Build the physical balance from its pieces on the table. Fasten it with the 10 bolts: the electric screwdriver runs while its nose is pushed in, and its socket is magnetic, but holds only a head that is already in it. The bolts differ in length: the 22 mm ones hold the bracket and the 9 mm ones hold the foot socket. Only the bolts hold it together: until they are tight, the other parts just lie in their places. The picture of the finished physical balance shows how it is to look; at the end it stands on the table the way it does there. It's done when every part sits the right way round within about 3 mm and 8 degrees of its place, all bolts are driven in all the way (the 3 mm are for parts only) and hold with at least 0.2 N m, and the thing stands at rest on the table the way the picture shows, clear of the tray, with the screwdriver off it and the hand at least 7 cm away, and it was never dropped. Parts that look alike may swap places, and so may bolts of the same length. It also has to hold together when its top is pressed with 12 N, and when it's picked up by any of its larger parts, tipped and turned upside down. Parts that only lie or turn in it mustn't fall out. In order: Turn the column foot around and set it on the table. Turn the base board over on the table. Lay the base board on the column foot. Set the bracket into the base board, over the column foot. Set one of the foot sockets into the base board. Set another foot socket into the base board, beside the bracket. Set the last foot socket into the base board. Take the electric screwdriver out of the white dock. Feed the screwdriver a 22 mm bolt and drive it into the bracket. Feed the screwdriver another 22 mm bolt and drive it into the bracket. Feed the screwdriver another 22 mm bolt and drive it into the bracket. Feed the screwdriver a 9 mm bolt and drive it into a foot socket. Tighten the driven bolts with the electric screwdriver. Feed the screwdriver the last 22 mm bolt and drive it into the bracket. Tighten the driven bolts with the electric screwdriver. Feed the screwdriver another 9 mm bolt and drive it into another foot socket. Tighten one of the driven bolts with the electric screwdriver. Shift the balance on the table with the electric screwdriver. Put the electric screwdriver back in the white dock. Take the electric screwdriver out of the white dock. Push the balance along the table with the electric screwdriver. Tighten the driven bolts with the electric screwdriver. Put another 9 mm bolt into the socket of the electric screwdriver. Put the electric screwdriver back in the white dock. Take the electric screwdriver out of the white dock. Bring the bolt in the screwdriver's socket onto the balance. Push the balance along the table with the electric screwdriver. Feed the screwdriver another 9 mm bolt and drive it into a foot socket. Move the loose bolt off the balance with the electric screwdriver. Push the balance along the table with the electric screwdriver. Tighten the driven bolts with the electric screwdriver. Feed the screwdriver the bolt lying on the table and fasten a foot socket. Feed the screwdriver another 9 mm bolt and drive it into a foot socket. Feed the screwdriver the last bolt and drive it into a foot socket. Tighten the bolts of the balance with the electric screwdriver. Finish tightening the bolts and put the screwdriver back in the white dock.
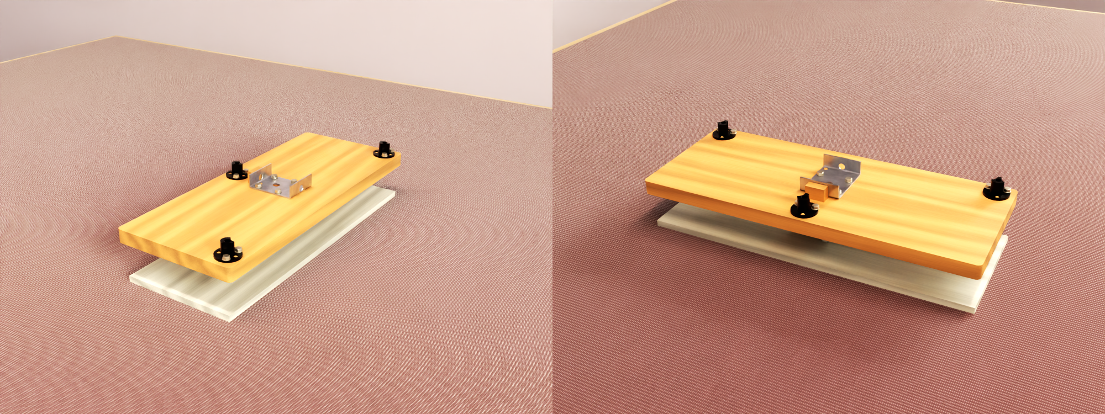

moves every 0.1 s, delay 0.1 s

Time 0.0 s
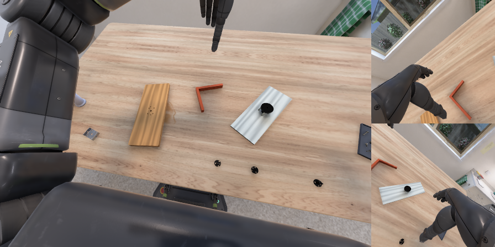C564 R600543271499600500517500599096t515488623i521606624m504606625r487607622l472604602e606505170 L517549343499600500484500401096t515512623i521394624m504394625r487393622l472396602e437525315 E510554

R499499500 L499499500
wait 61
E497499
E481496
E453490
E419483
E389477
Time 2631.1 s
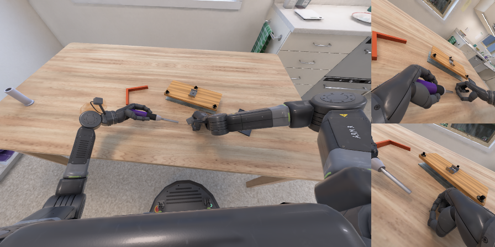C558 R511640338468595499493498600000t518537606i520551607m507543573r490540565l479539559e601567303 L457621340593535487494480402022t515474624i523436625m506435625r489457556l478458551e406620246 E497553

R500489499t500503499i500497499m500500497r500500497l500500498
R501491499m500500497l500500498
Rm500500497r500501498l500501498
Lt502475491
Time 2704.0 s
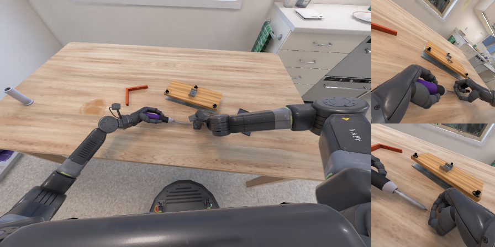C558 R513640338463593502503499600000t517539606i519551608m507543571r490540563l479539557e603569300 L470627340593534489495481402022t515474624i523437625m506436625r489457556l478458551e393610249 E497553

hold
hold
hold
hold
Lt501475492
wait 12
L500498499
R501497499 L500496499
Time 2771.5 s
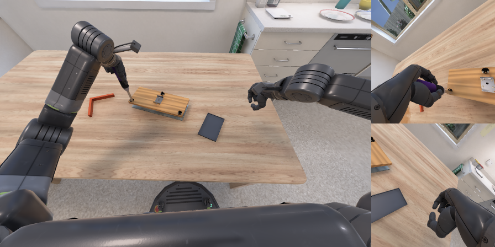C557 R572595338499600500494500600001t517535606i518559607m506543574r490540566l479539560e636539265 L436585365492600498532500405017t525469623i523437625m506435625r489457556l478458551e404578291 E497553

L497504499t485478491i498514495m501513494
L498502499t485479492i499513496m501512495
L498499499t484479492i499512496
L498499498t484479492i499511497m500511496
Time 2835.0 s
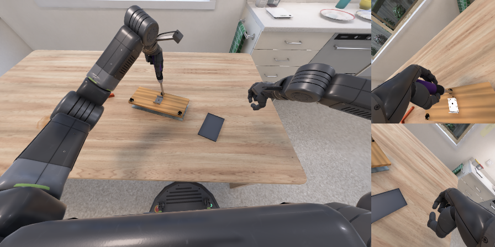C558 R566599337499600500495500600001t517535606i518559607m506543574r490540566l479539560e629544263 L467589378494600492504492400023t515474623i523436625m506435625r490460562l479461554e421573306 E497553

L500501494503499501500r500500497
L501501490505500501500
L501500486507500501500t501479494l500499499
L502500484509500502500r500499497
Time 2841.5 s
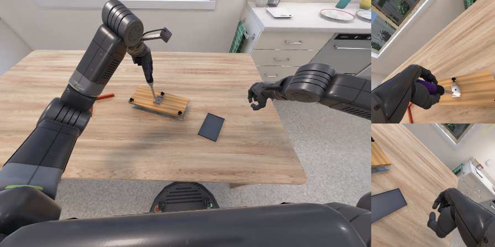C558 R566600336500600499495500600001t517535606i518559607m506543574r490540566l479539560e629544263 L458584367495600492509492401023t514474624i523437625m506435625r489457558l478458551e412575302 E497553

L499500499
hold
hold
hold
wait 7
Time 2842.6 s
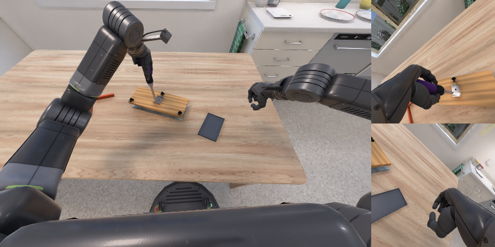C558 R566600336499600499495500600001t517535606i518559607m506543574r490540566l479539560e629544263 L458584367495600492509492401023t514474624i523437625m506435625r489457558l478458551e412575302 E497553

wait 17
L499499499
L499501500
L498503500
L498504500
L499505500
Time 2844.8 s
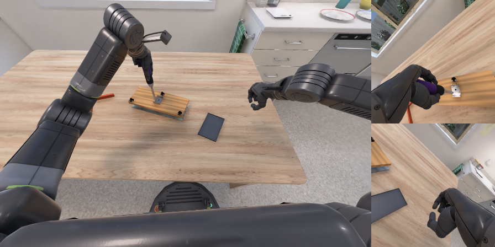C558 R566600336499600499495500600001t517535606i518559607m506543574r490540566l479539560e629544263 L458586367495600492509492401023t514474624i523437625m506435625r489457558l478458551e412576302 E497553

L499504499
L499503499
L499501499
hold
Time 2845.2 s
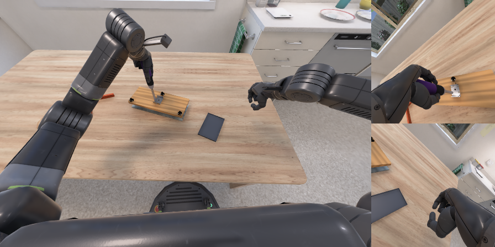C558 R566599336499600499495500600001t517535606i518559607m506543574r490540566l479539560e629544263 L458588367495600492509492401023t514474624i523437625m506435625r489457558l478458551e411577301 E497553

hold
hold
L499498498
hold
hold
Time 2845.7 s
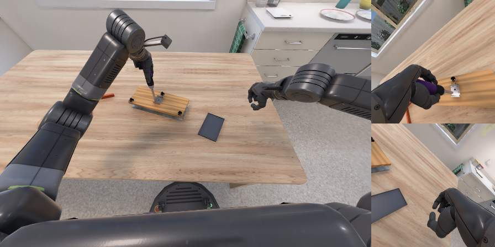C558 R566600336499600499495500600001t517535606i518559607m506543574r490540566l479539560e629544263 L458588367495600492509492401023t514474624i523437625m506435625r489457558l478458551e411577301 E497553

L499501499t502473491i498513495m500513495
L499506499t502472490i498514495
L499510499t502471489m500514494
L499512499499500500500
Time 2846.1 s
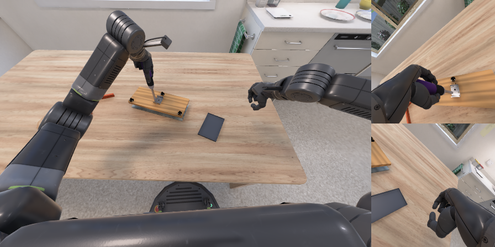C558 R566599336499600500495500600001t517535606i518559607m506543574r490540566l479539560e629544263 L458589367495600492509493401022t514474624i524437625m506436625r489457557l478458551e411578301 E497553

L499511499
hold
hold
Lt493473490i498515494
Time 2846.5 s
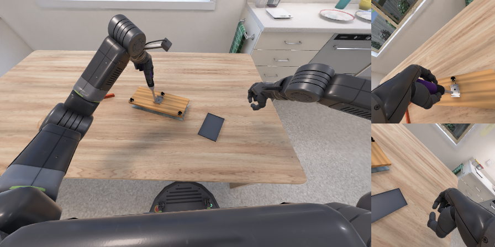C557 R572595338499600500494500600001t517535606i518559607m506543574r490540566l479539560e636539265 L464585368495600492511493401021t521473623i524437625m506436624r489457557l478458551e418574301 E497553

Lt487476491
Lt487477491i498513495
L498506498t487478492i499511496m499512495
L498502498t487479493i499510497
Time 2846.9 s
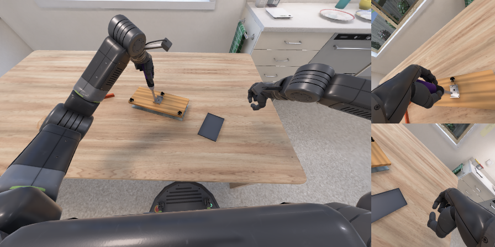C557 R572595338499600500494500600001t517535606i518559607m506543574r490540566l479539560e636539265 L464585368495600493510493401019t523471623i524439624m506436624r489456556l478458551e418574301 E497553

L498500498t486480493i499509497m500511496
L498499498t486481493i498508498
Lt485481493i498507498
L497501498t485481493m500511496
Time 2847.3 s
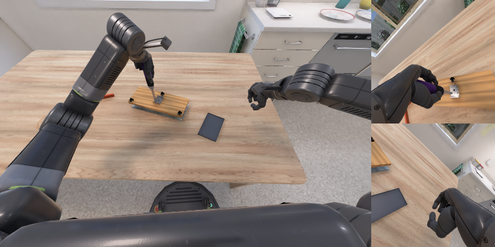C557 R572595337499600499494501600001t517535606i518559607m506543574r490540566l479539560e636539265 L465584368496600492510493401019t522472623i524439624m506436625r489456557l478458551e418573301 E497553

hold
Lr501501499
Lm500510495
L498503498t495487496i499505498m500508496
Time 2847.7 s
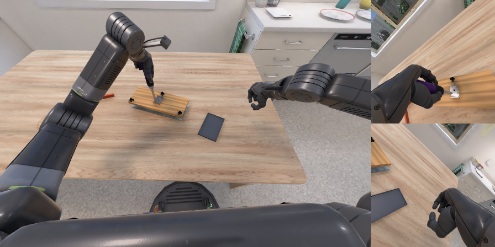C557 R572595337499600500494500600001t517535606i518559607m506543574r490540566l479539560e636539264 L465584368496600492510493401020t521472623i524439624m506436625r489456557l478458551e418573301 E497553

Lt496495499i500502499m500503499r500500499
L498502498t500501500i500499500m500500501r499500500
Lt499502500i500499500m500499500r499500500
Lt498502500i500498500m500498500r501500500
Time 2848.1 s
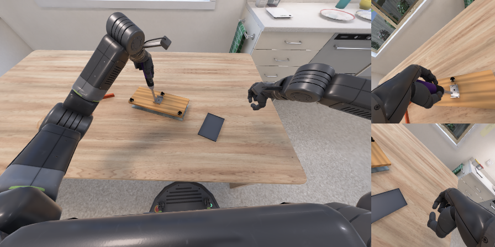C557 R572595337499600500494500600001t517535606i518559607m506543574r490540566l479539560e636539264 L464584368496600492510493401021t523473623i525438624m506435625r489456557l478458551e418573301 E497553

Lt498502500i500498500m500498500r501500500
Lt498503500i500497500m500497500
hold
Lt499502500
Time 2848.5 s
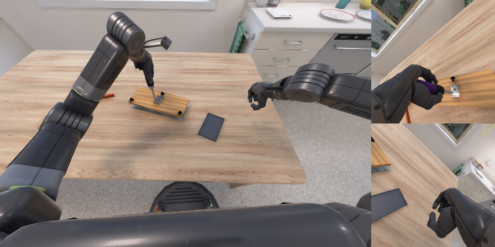C557 R572595337499600500494500600001t517535606i518559607m506543574r490540566l479539560e636539264 L464584368495600492510492401027t522476623i525435625m506432625r489456557l478458551e418573301 E497553

hold
hold
Lr500500499
hold
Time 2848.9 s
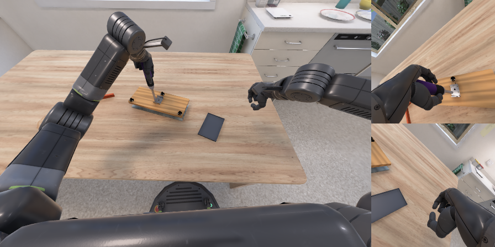C557 R572595337499600500494500600001t517535606i518559607m506543574r490540566l479539560e636539264 L464584368495600492510492401030t521478623i525434625m506431625r489456557l478458551e418573301 E497553

hold
hold
Lt499499500
hold
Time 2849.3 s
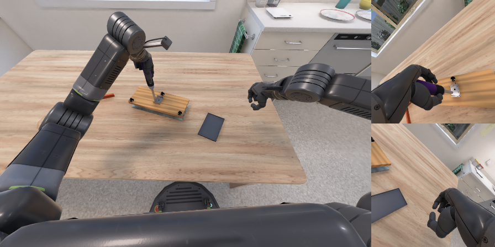C557 R572595337499600499494500600001t517535606i518559607m506543574r490540566l479539560e636539264 L464584368495600492510492401031t521478623i525434625m506431625r489456557l478458551e418573301 E497553

Lr499500499
hold
hold
hold
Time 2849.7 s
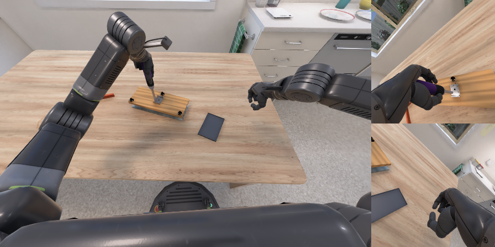C557 R572595337499600500494500600001t517535606i518559607m506543574r490540566l479539560e636539264 L464584368495600492510492401030t521477623i525434625m506431625r488456557l478458551e418573301 E497553

Lr501500500
Lt500499500
hold
Lt501500500
